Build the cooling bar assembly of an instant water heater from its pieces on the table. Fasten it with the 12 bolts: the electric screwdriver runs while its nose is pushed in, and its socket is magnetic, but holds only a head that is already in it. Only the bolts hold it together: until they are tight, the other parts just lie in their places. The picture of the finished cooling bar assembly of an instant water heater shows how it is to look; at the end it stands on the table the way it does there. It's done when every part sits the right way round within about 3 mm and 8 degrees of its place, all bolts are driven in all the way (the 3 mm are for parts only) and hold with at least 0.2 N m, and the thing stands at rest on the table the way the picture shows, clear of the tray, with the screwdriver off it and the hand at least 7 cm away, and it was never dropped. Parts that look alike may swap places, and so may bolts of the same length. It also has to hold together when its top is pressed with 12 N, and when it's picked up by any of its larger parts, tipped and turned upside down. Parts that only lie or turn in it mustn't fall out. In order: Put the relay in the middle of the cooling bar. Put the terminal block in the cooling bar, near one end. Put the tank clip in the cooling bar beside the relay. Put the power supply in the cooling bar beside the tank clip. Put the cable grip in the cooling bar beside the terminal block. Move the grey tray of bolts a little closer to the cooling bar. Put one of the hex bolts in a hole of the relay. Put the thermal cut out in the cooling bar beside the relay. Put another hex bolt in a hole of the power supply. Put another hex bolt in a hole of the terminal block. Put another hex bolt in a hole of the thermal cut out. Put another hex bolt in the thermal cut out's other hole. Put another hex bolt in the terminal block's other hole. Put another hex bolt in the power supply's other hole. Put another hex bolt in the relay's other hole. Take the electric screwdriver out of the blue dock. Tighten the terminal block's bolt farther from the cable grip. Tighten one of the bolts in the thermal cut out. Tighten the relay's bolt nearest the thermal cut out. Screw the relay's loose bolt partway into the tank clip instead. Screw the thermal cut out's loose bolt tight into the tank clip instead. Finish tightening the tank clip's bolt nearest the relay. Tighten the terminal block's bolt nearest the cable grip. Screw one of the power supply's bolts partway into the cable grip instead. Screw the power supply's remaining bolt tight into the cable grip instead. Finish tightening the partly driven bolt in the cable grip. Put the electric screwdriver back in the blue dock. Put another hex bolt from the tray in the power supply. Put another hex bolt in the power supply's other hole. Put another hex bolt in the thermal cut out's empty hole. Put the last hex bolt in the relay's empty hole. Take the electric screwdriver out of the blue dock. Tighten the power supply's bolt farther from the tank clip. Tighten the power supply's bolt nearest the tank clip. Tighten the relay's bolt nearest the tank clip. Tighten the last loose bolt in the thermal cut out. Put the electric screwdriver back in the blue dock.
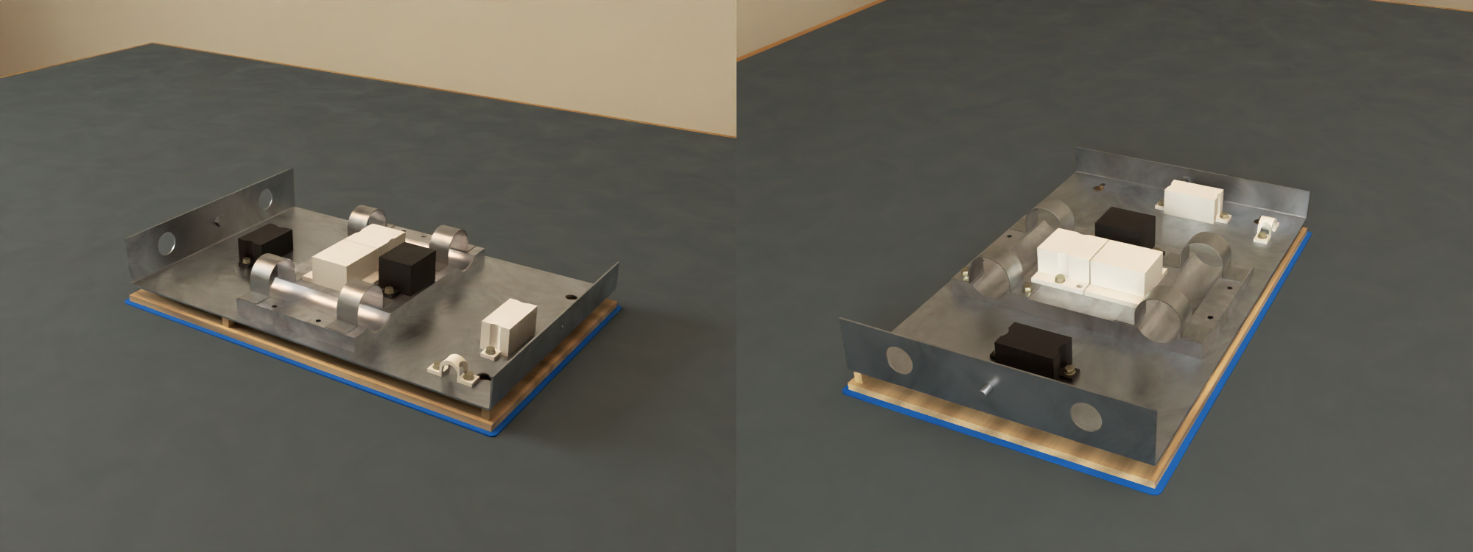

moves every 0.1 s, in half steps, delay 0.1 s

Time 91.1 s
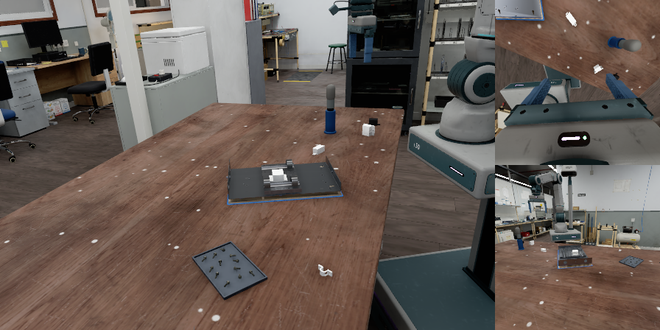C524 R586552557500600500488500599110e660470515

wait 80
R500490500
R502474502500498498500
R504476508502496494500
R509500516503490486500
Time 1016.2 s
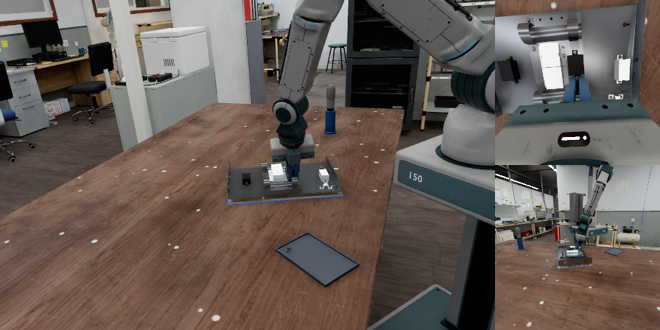C524 R522619487504596529600496501006e544488431

hold
hold
hold
hold
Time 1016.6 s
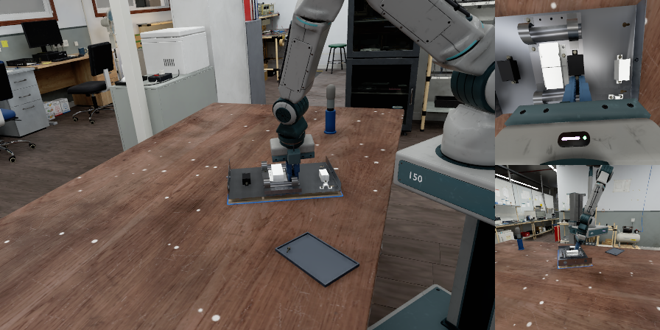C524 R522619487504596529600496501006e544488431

hold
hold
hold
hold
hold
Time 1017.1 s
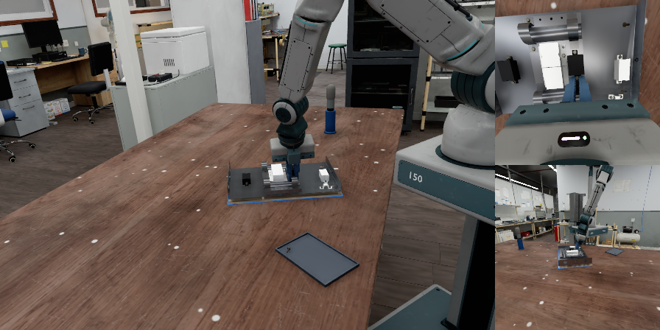C524 R522619487504596529600496501006e544488431

hold
hold
hold
hold
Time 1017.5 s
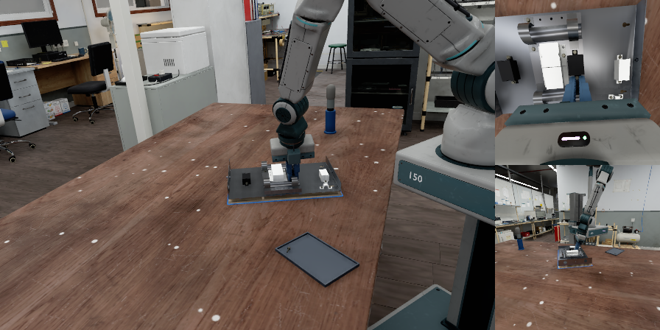C524 R522619487504596529600496501006e544488431

hold
hold
hold
hold
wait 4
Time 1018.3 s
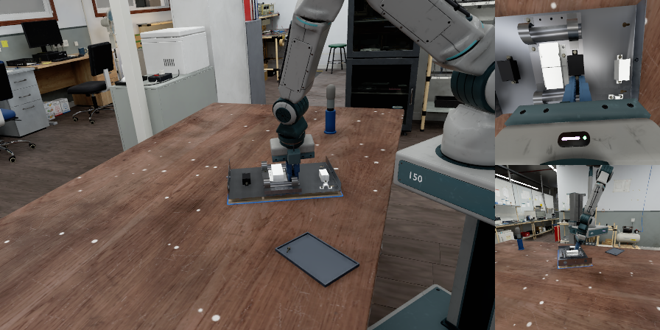C524 R522619487504596529600496501006e544488431

hold
hold
hold
hold
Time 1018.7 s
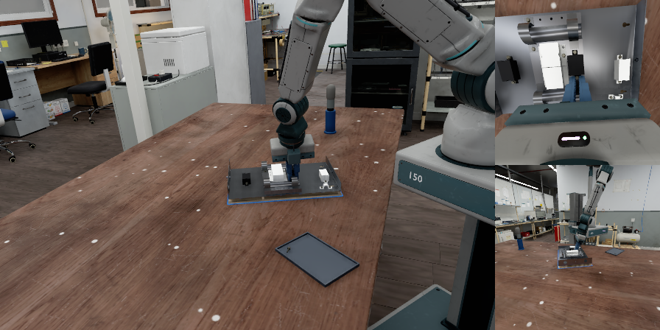C524 R522619487504596529600496501006e544488431

hold
hold
hold
hold
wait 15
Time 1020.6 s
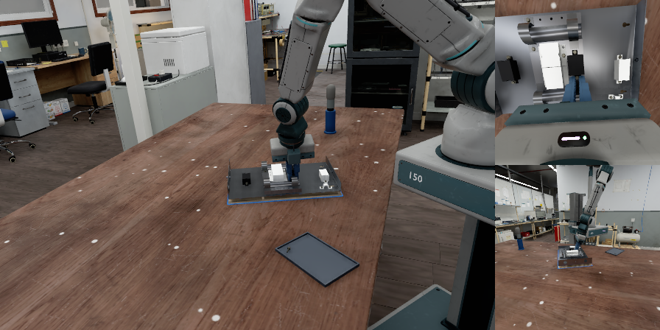C524 R522619487504596529600496501006e544488431

hold
hold
hold
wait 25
R500500498500500500506
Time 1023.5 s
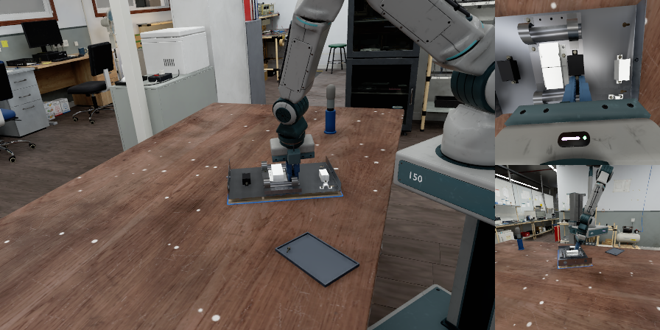C524 R522619487504596529600496501006e544488431

hold
hold
R498500502
R498498500
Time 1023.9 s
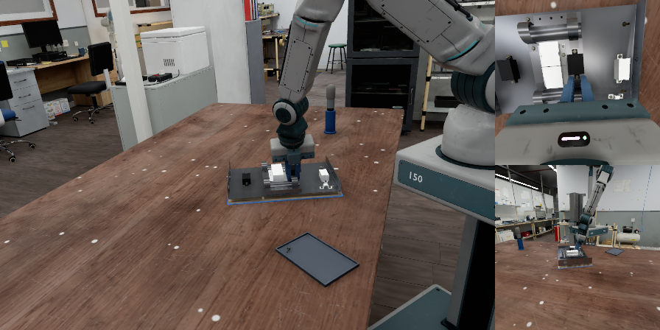C524 R522619487504596529600496501012e544488431

R498480494
R497458486500502500500
R499440474500508500500
R498430464500512500500e544460456
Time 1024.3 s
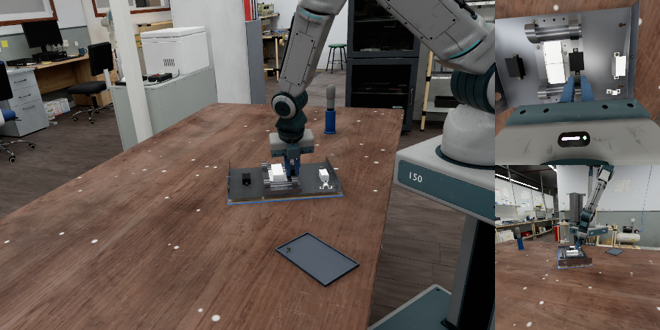C524 R522613485504596529600496500012e547485429

R494418454500518500500
R492410450498522500500
R489414438498526500500
R491424428498528500500
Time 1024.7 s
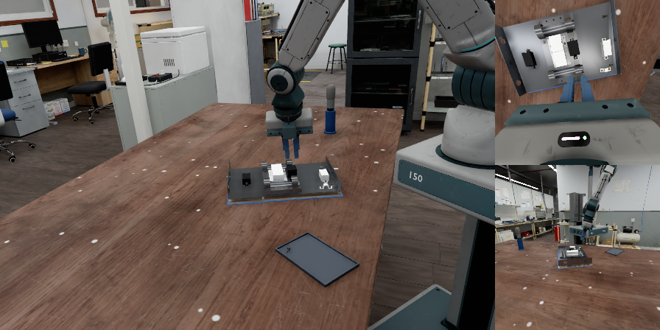C524 R520596475507596527599497486012e558476418

R488442412496530502500
R483460401492530504500
R481480395490530504500
R481496393490528504500
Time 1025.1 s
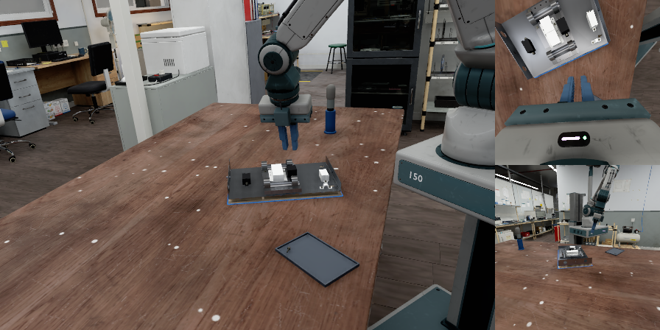C524 R518585456510597521594498465012e569472408

R483512391490528506500
R485526391488528509500
R485544401488528509500
R486562415488528509500
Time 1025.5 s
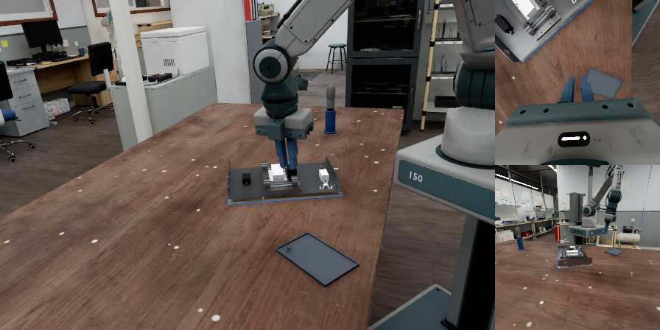C524 R514588433509599512585499447012e572473400

R487580431490526510500
R489590444490524510500
R492592454490522510500
R494586464490520508500
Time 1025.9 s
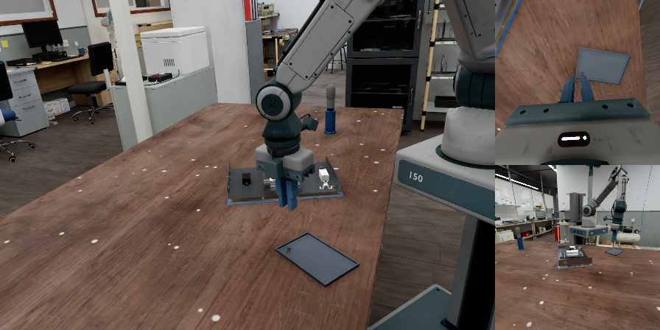C524 R512605418504600504573500432012e566481394

R499574474494514506500
R499560484496506504500
R498544490498502502500
R498530496
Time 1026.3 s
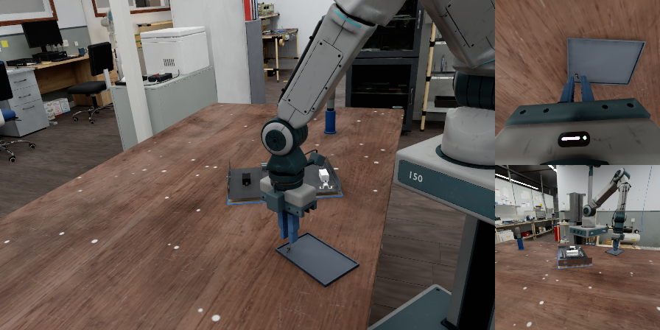C524 R511620413500600500567500426012e558489392

hold
R500504500
hold
hold
hold
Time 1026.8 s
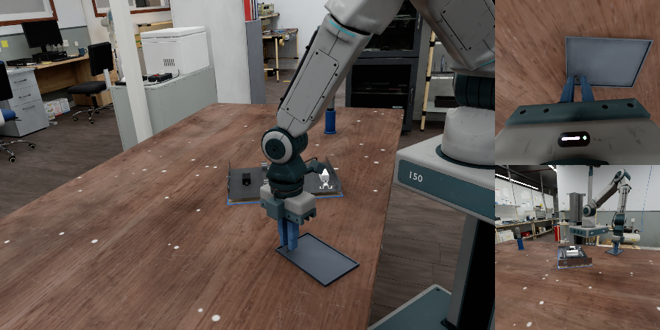C524 R511623413500600500567500425012e556491392

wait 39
R500504500
R498510502
R498512502
R500512500
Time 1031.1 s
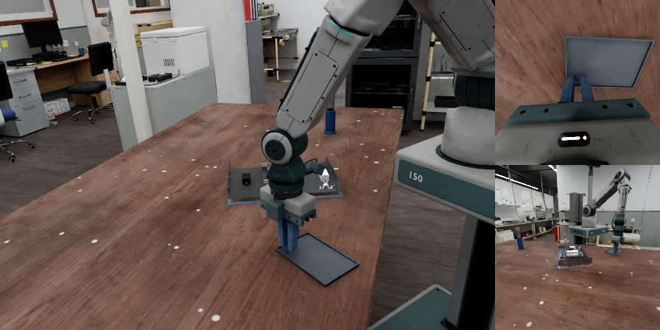C524 R511624413500600500567500426012e555492392

R502510500
R500508500
hold
R500502500
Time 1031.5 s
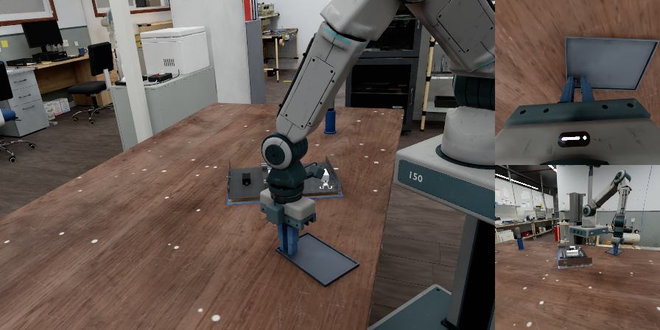C524 R511626413500600500567500425012e554493393

R500500500500500502497
hold
R500500502500500500497
hold
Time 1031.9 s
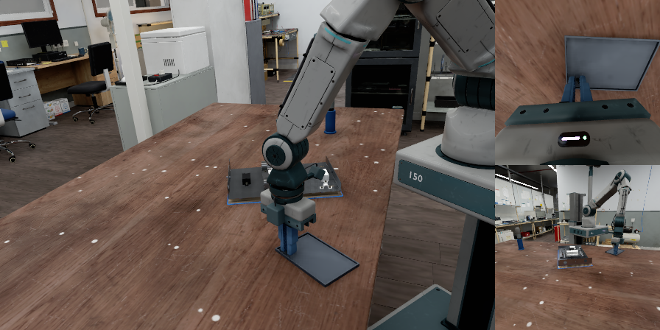C524 R511626413499600500567501425009e554493393

hold
R502496500500490500500
R504494498500480500497
R506494500500470500500
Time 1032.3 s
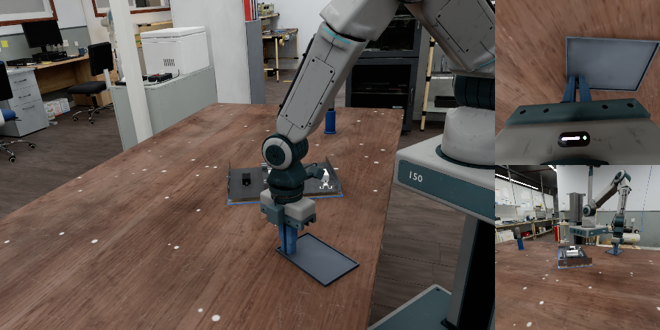C524 R511626413500600500569500427006e554493393

R508498500500466500500
R506500500500464500506
R506500500500464500500
R506500500500464500500
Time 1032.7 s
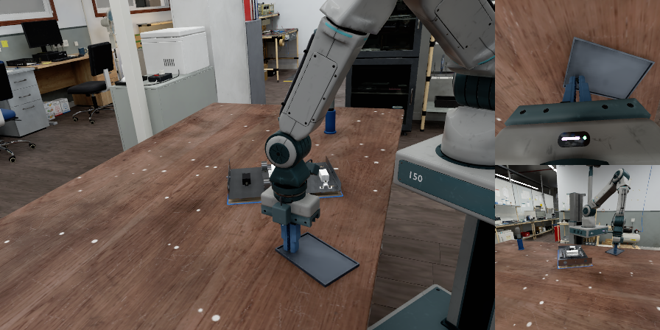C524 R512625413499600500584501445006e554491396

R506500500500464500500
R508500500500464500500
R506500500500466500500
R506502500500474500500
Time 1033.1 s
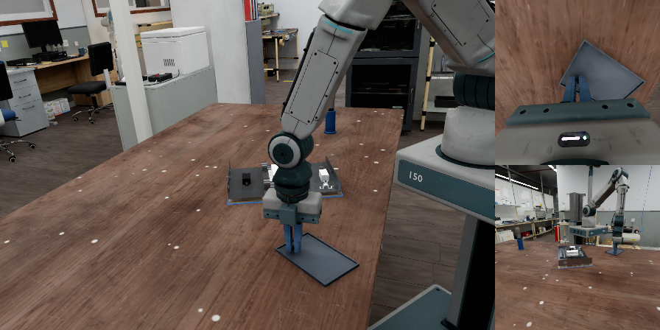C524 R514625413499600500595501470006e553489399

R504504500500482498500
hold
R500502500500498500500
hold
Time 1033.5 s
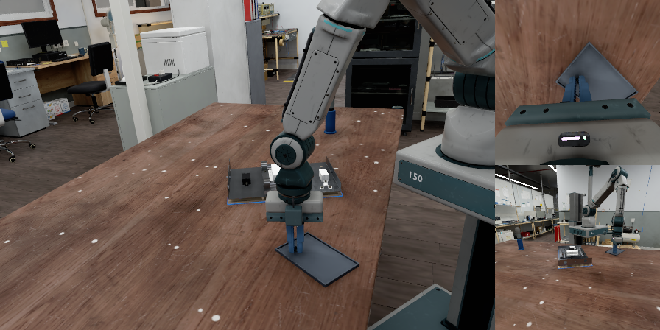C524 R515626413500600500599500484006e553489401

hold
hold
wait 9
R500500500500500500514
R500500500500500500506
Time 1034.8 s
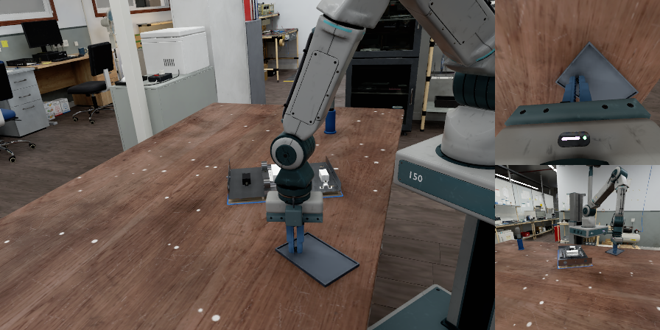C524 R515626413500600500599500484006e553489401

hold
hold
R500492500498500500500
R500476500492498500500
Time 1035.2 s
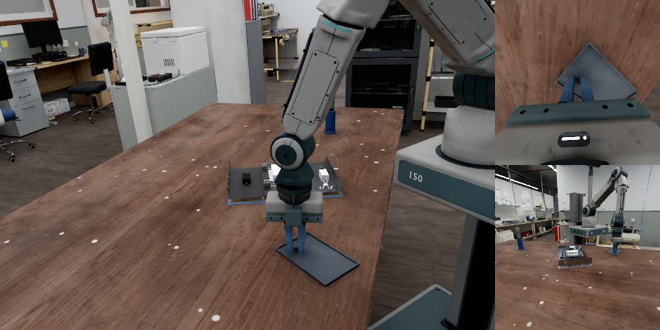C524 R515626413500600500599500484012e553489401

R500468500486498503500
R500476500474496503500
R500486500466494504500
R498490502462494504500
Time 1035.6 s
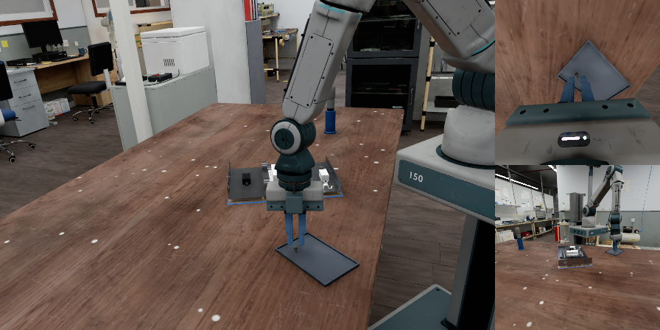C524 R515621412498599486599500486012e553483411

R500492500462496504500
R502494500460494504500
R500494500460494502500
R498492500460494502500
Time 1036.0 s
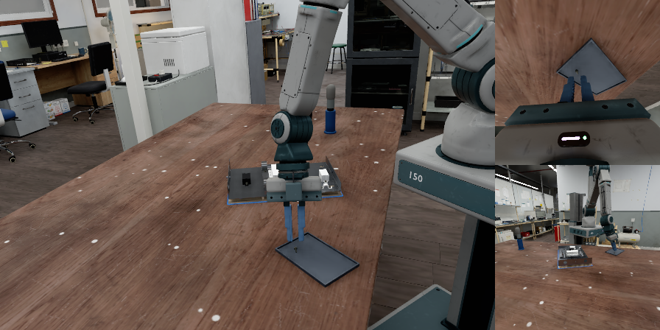C524 R515619413497592460600499490012e548483437

R498492498460494504500
R500492498460496504500
R502492500460496504500
R500492500462496504500
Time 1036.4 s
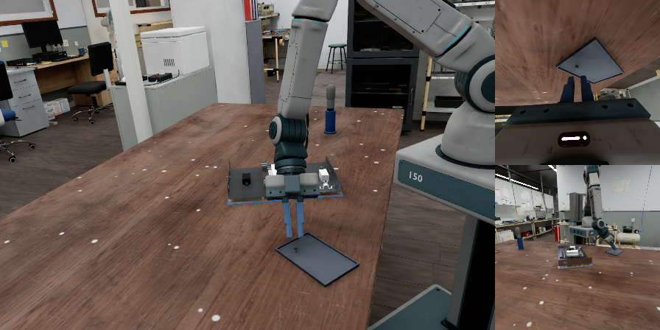C524 R514617413497577436600499494012e545489455

R500494500462496504500
R500492498462494502500
R500498500464494502500
R500514500472496501500
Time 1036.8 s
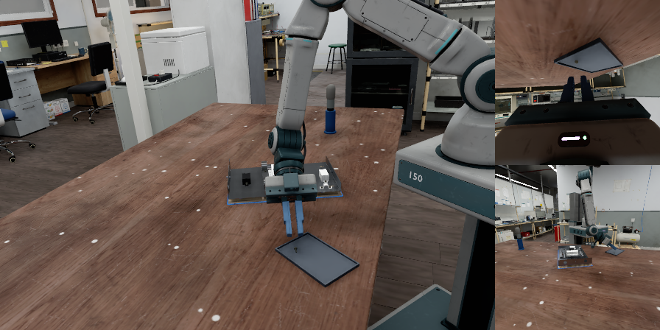C524 R514616413498556417600500498012e543498468

R500526500482498499500
R500528500
R502522500
hold
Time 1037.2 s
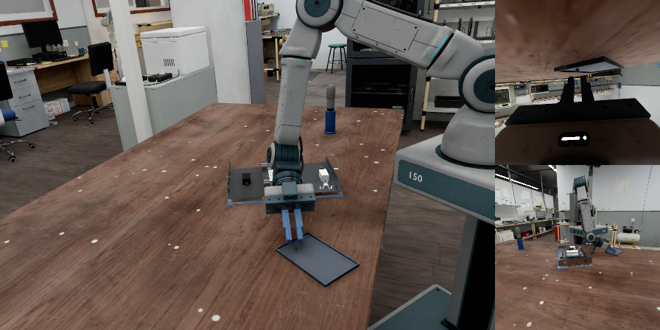C524 R514621413500547412600500500012e539509474

R500502500
hold
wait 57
R500502500500496500500
R502504500500488500500
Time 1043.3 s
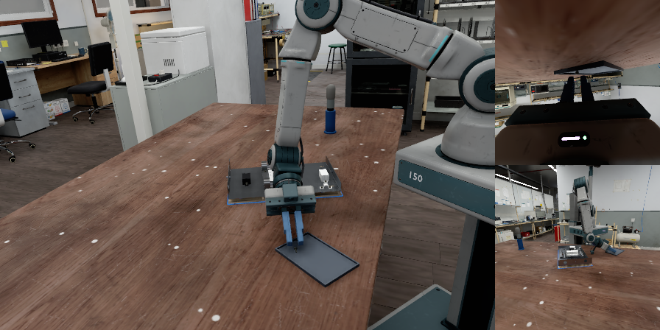C524 R514621413500547412600500499012e539510475

R502506500500484500500
R502508500
R500510500
R500508500
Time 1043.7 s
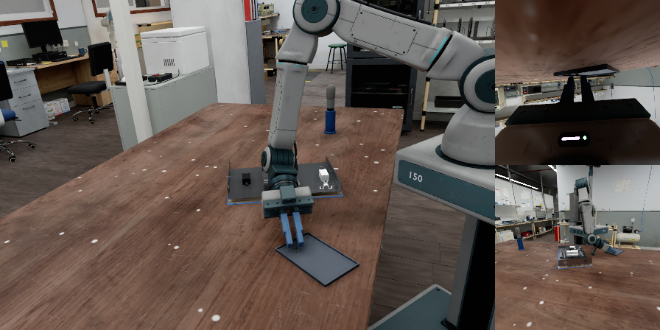C524 R515622413507547412600500507012e537511472

R500506498
hold
R500500500
hold
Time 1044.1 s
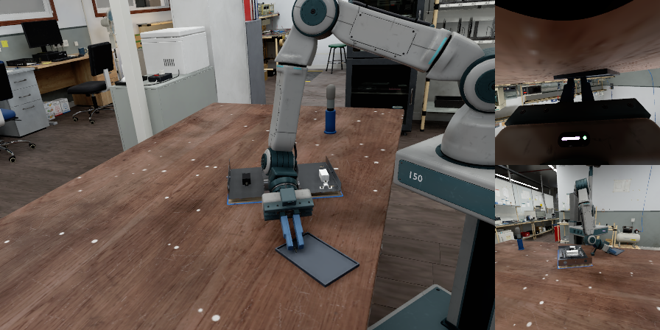C524 R515624412507547412600500507012e537513473

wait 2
R500500500500500500497
hold
R500500500500500500497
hold
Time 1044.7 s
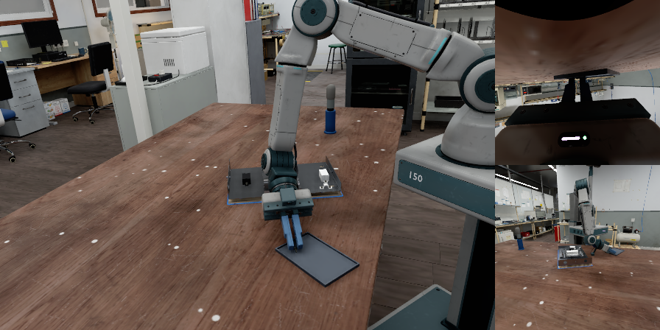C524 R515624413507547412600500507006e537513473

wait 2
R500498500
R502486498
R502476498
R500474500
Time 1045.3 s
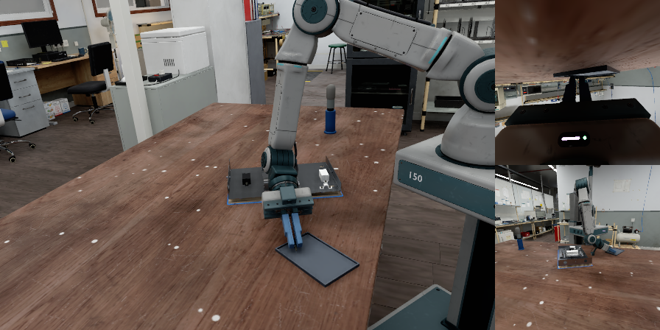C524 R515622412507547412600500507006e537512472

R498480500
R500490500
hold
hold
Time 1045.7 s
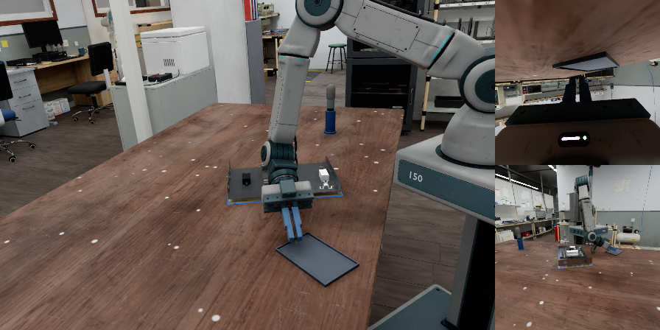C524 R515619412507547412600500507006e538508472

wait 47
R500494504502502500500
R499480512506506500500
R497474524514512497500
R496480536522520497500
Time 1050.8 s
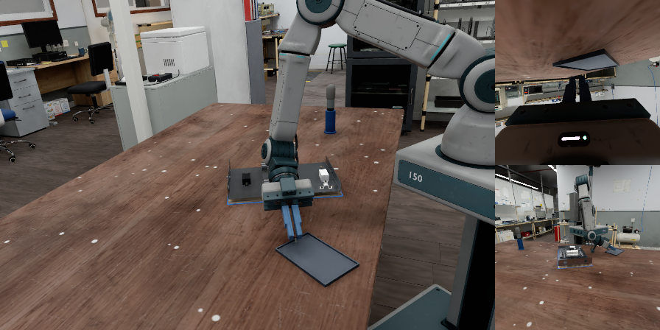C524 R515617414505548413600499505006e540505472

R494490544526526495500
R494494548526528495500
R492496550526528495500
R492496552524530493500
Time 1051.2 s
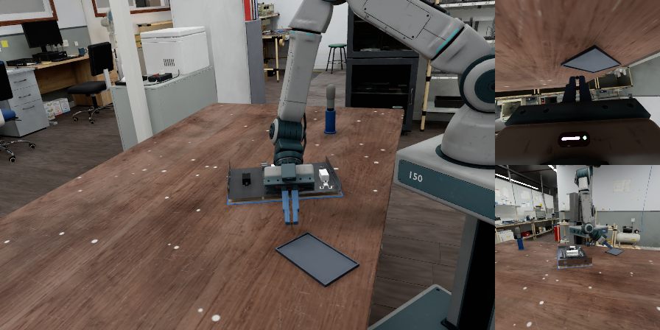C524 R513614422493563422599497488006e546494470

R492496552524530491500
R493496554523530487500
R492494552521528483500
R492494552519526479500
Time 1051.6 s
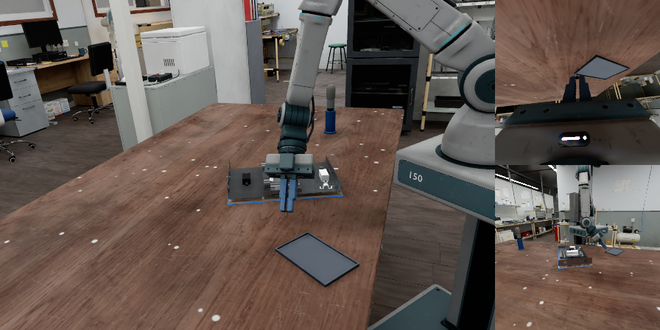C524 R512613434482576438594494466006e552486466

R492496552519526477500
R492498550517526475500
R494498550517526475500
R492496552519526477500
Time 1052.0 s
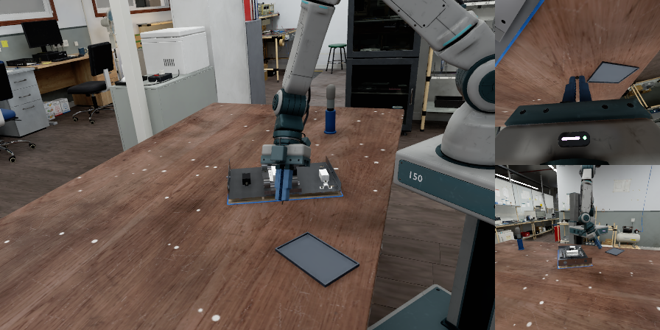C524 R510612445484586452583485447006e553482459

R492496552519526479500
R492496550519526479500
R494498552521528479500
R494496552521528481500
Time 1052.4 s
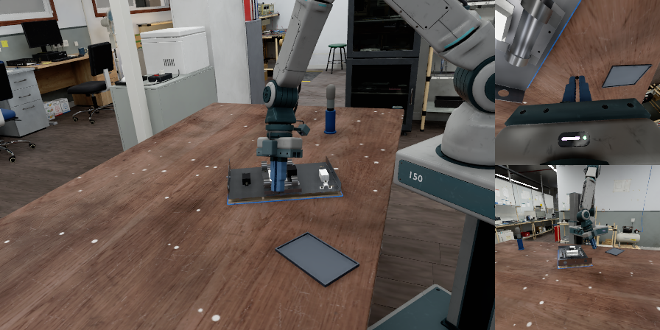C524 R509611456491594466569481430006e551481450

R494496552521528483500
R496496550521528483500
R494496550523528485500
R494496552523530487500
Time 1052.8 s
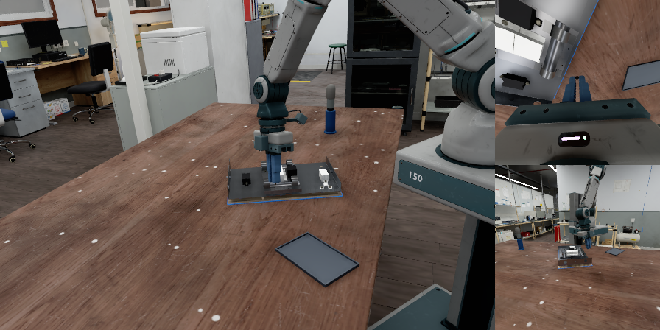C524 R508611467498598482550485415006e548483442

R493496556521530485500
R491494559519530483500
R491494564517530481500
R489494573513530479500
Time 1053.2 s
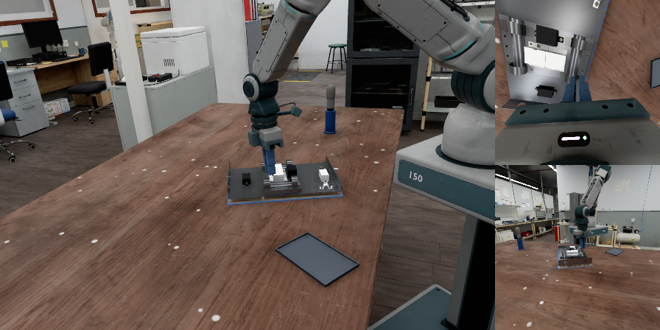C524 R506609479507600497529495404006e543489434

R490498575509530480500
R493504568505526480500
R498512552503518484500
R500524534504512490500
